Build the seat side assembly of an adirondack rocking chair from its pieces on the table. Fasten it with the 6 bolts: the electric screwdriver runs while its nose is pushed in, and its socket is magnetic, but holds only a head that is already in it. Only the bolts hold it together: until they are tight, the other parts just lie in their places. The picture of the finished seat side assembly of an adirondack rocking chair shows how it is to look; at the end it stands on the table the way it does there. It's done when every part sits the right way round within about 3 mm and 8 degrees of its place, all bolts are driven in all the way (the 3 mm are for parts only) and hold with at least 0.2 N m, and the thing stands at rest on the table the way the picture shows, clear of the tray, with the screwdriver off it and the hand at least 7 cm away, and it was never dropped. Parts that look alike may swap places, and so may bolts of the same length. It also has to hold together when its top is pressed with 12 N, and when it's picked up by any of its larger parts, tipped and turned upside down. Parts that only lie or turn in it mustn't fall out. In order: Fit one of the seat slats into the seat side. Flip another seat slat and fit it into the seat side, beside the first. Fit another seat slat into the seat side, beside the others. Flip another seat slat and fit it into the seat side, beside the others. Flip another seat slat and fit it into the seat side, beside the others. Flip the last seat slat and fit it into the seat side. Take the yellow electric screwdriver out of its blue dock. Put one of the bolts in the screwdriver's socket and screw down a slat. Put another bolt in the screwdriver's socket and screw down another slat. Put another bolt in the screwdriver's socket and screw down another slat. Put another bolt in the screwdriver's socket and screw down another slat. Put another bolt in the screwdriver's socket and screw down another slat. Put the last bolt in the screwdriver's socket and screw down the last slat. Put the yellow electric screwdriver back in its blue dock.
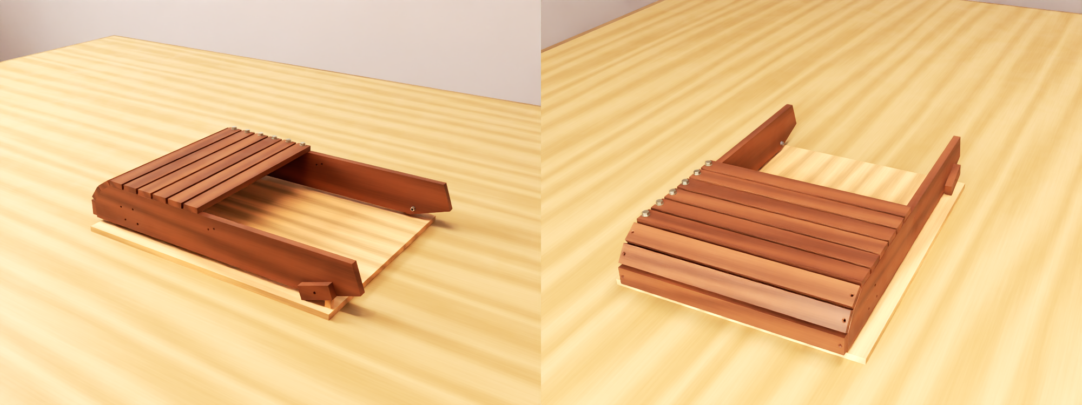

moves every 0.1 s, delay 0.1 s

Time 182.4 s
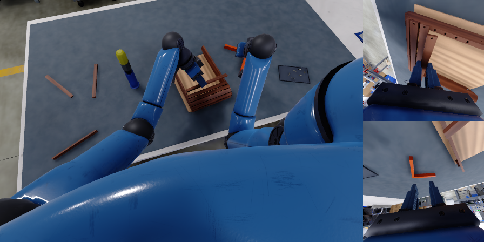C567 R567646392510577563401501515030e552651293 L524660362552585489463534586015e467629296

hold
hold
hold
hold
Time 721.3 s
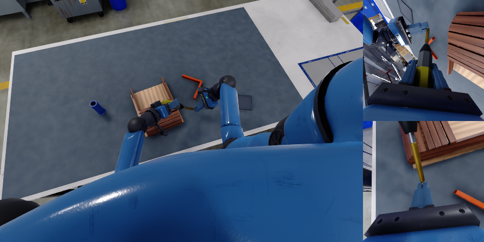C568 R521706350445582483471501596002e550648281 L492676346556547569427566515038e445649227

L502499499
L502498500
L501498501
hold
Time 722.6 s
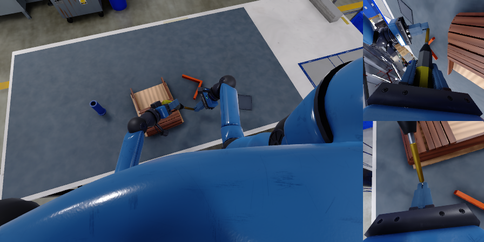C568 R520706350445582483471501596002e550648281 L492676346556547568426566515038e445649227

hold
L500499499
hold
hold
R500499500
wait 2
L501500500
L502501500
L503502500
L503503500
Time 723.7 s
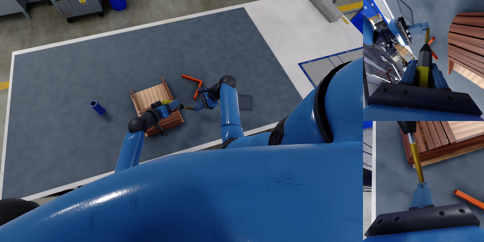C568 R521706351445582483471501596002e550648281 L493676346556547569426566515038e445649227

L503503501
hold
L501500500
L500498499
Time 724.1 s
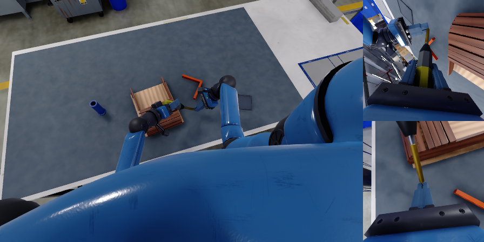C568 R521706351445582483471501596002e550648281 L493676346556547569427566515038e445649227

R499498499 L500499499
hold
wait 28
R499500499500500500514
R499500499500500500509
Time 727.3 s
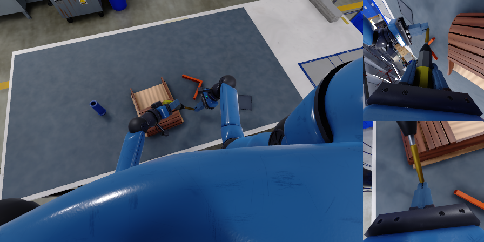C568 R521706350445582483471501596002e550648281 L493676346556547569427566515038e445649227

hold
R500499500
L500498500
R501500500 L499497499
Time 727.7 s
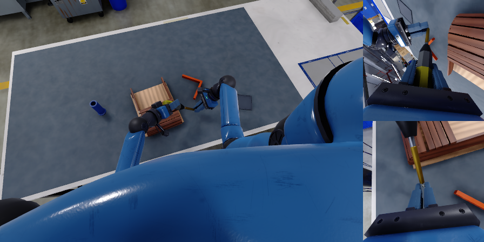C568 R520706350445582483471501596011e550648281 L493676346556547568426566514038e445649227

R502500500 L498496499
R505500501 L495494498
R507500501 L492491497
R503500499503495501500 L488488495501501502500
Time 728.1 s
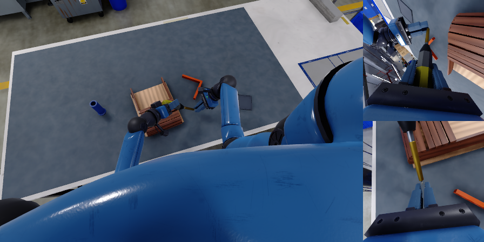C568 R522706351445582483471501596011e550648282 L492675345556547568426566514038e445649227

R496498497506489501500 L484485493501503506500
R483494492510480501500 L479481490501506511500
R472491487514473501500 L475479487502509517500
R464488484516468502500 L469480484502511522500
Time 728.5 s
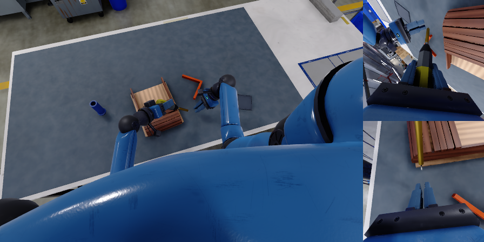C568 R519705349447582481455492589011e549648281 L485669342554552566421559519038e445649225

R460487482517465503500 L465481483501513524500
R459487481517464504500 L464484482500513525500
R459488482517464505500 L464488482498512525500
R464491485515468505500 L466493483497510522500
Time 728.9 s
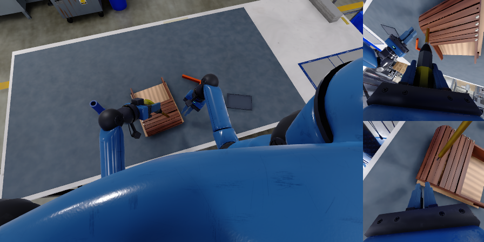C568 R502700342455586477418471549011e547648277 L470661335544569557411527535038e446649227

R470495487511474504500 L470497484497508519500
R480500491507483503500 L478502487497506515500
R489505495504490502500 L485504491497504510500
R495507499502496501500 L492504496498502505500
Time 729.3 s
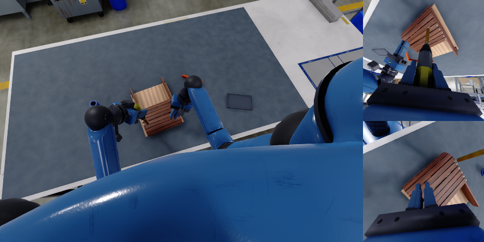C568 R489698336460588475408461507011e544648277 L457660328528583549411503546038e447649229

R499505500 L498504499
hold
hold
R500500500
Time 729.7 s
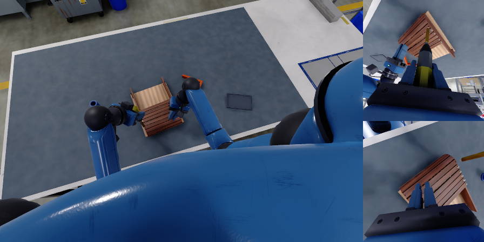C568 R488700336460588475409460503011e544648277 L455662327525585547412500548038e447649228

hold
hold
L500499500
hold
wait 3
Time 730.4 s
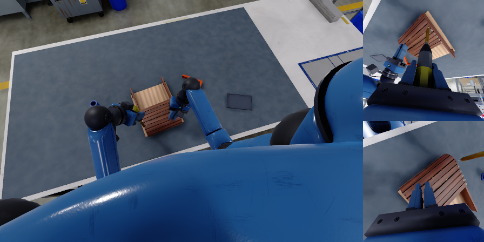C568 R488700336460588475409460504011e544648277 L455662327525585547412500548038e447649228

hold
hold
hold
hold
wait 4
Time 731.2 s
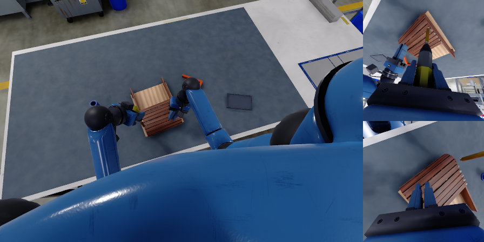C568 R488700336460588475409460504011e544648277 L455662327525585547412500548038e447649229

hold
hold
hold
hold
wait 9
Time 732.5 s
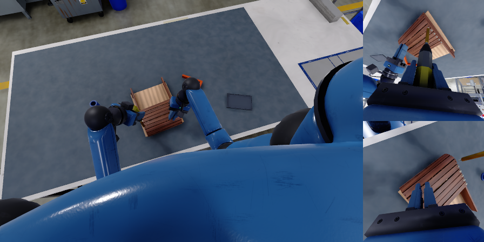C568 R488700336460588475409460504011e544648277 L455662327525585547412500548038e447649229

hold
hold
hold
hold
hold
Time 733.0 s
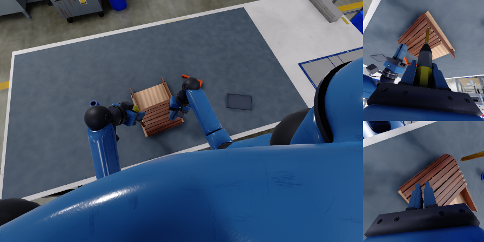C568 R488700336460588475409460504011e544648277 L455662327525585547412500548038e447649229

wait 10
L500500499
L500502500
L500503500
L500503500
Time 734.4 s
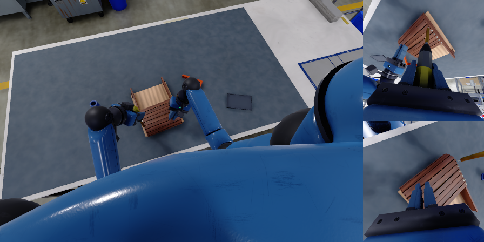C568 R488700336460588475409460504011e544648277 L455663327525585547412500548038e447649228

L500503499
L500502499
L500501499
hold
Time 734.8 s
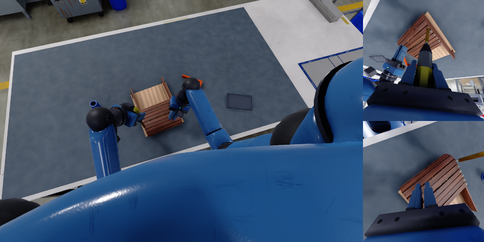C568 R488700336460588475409460504011e544648277 L455665327525585547412500548038e447649227

L500500500
hold
hold
L500499500
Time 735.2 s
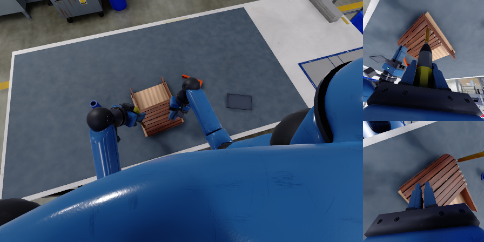C568 R488700336460588475409460504011e544648277 L455665327525585547412500548038e447649227

hold
L499499499
L500499498
hold
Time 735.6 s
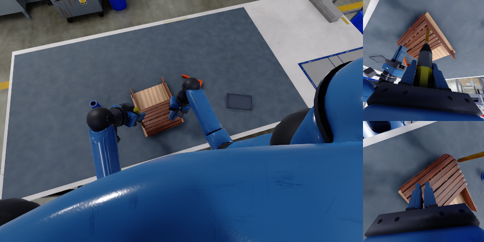C568 R488700336460588475409460504011e544648277 L455665327525585547412500548038e447649227

L501499499
L502500500
hold
L500499501
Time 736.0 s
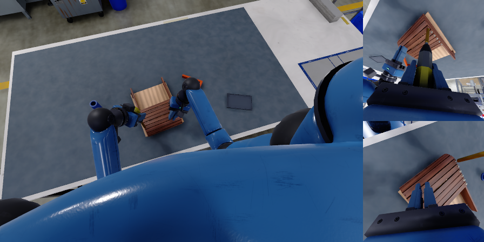C568 R488700336460588475409460504011e544648277 L456666327525585547412500548038e447649227

L499499500
L499500499
hold
hold
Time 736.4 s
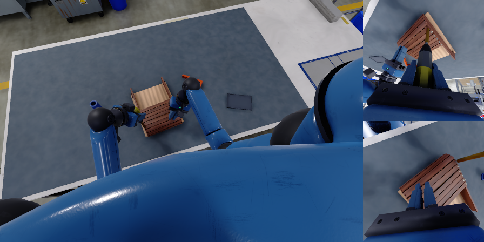C568 R488700336460588475409460504011e544648277 L455666327525585547412500548038e447649227

L500499499
hold
hold
hold
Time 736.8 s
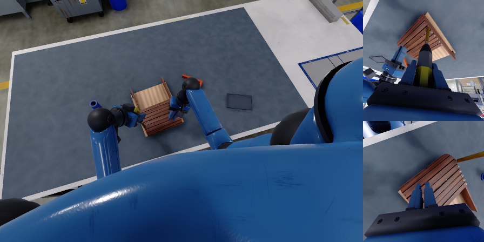C568 R488700336460588475409460504011e544648277 L455666327525585547412500548038e447649227

hold
hold
hold
hold
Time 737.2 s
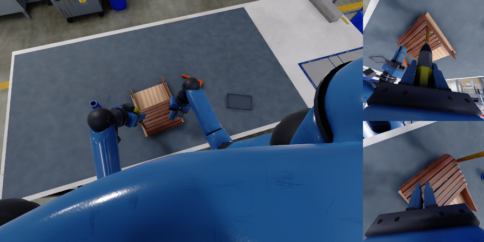C568 R488700336460588475409460504011e544648277 L455666327525585547412500548038e447649227

hold
hold
hold
hold
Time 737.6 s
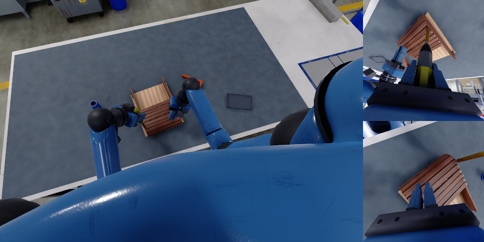C568 R488700336460588475409460504011e544648277 L455666327525585547412500548038e447649227

hold
hold
hold
L499499501
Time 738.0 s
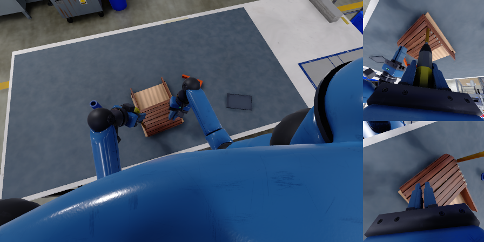C568 R488700336460588475409460504011e544648277 L455666327525585547412500548038e447649227

hold
hold
L499499499
L499500498
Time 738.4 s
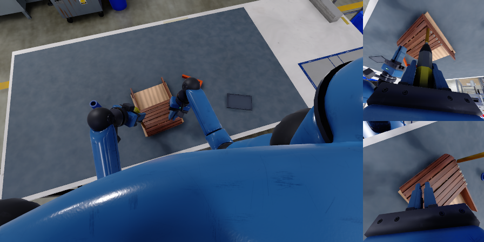C568 R488700336460588475409460504011e544648277 L455666327525585547412500548038e447649227

L500500498
L501499498
L502499499
L502499500
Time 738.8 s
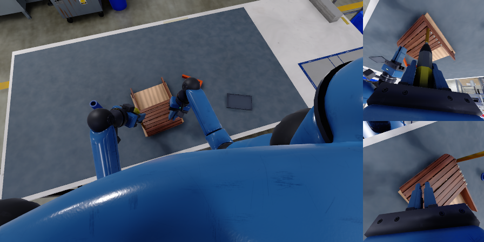C568 R488700336460588475409460504011e544648277 L455667327525585547412500548038e447649226

hold
L500499501
hold
L499499500
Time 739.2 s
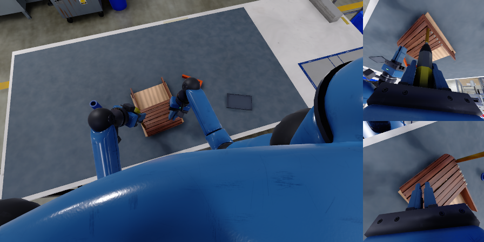C568 R488700336460588475409460504011e544648277 L455667327525585547412500548038e447649227

L499499500
L499499499
hold
L500499498
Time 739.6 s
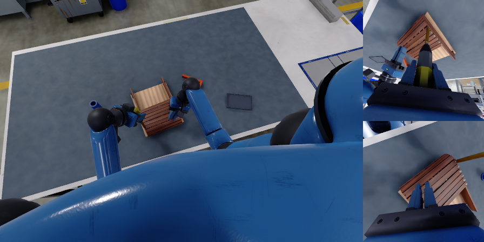C568 R488700336460588475409460504011e544648277 L455667327526585547412500548038e447649227

hold
L501499499
hold
L501500500
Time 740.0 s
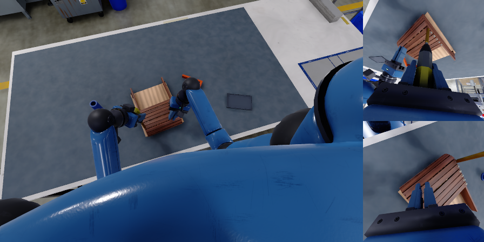C568 R488700336460588475409460504011e544648277 L455667327525584547412500548038e447649226

L500499500
L500499500
hold
hold
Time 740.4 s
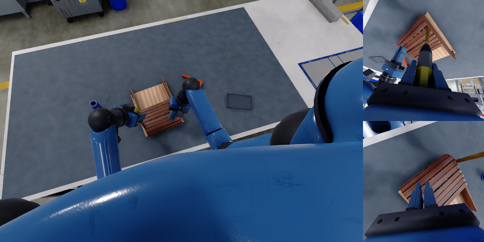C568 R488700336460588475409460504011e544648277 L455667327525585547412500548038e447649226

hold
hold
hold
hold
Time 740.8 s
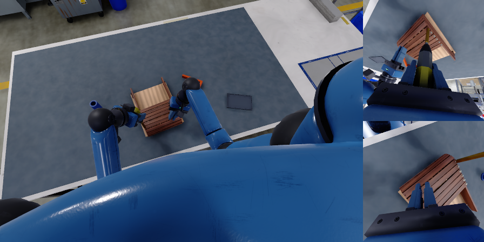C568 R488700336460588475409460504011e544648277 L455667327525585547412500548038e447649227

hold
hold
hold
hold
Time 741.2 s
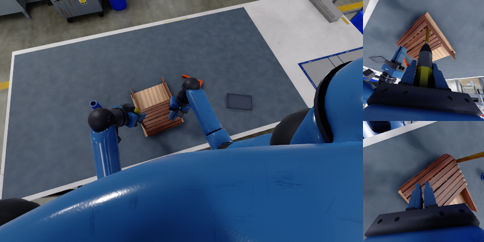C568 R488700336460588475409460504011e544648277 L455667327525585547412500548038e447649227

hold
hold
hold
hold
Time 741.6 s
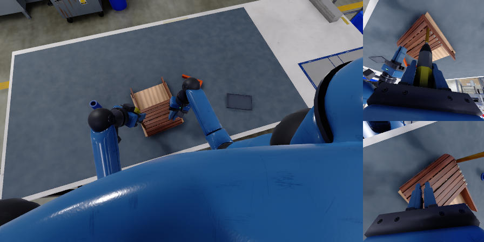C568 R488700336460588475409460504011e544648277 L455667327525585547412500548038e447649227

hold
hold
hold
hold
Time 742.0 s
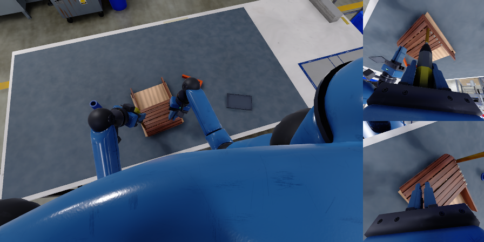C568 R488700336460588475409460504011e544648277 L455667327525585547412500548038e447649227

hold
hold
hold
hold
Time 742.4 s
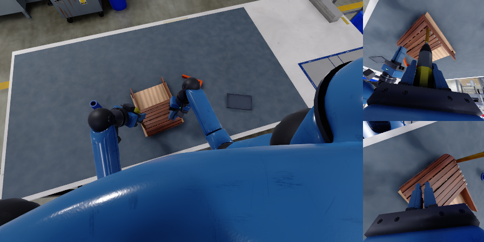C568 R488700336460588475409460504011e544648277 L455667327525585547412500548038e447649227

hold
hold
hold
hold
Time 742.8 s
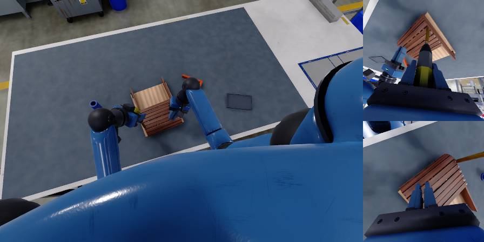C568 R488700336460588475409460504011e544648277 L455667327525585547412500548038e447649227

hold
hold
hold
hold
